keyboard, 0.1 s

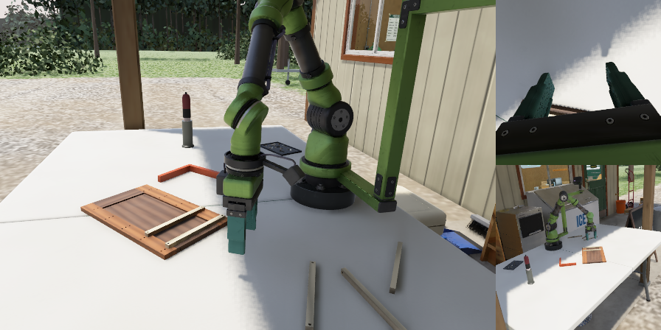R -2 325 553, -1 100 1, -24 1 -97, 74. Camera 382, 1 33 94, 100 -2 0

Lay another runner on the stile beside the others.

> d18 s13 e7
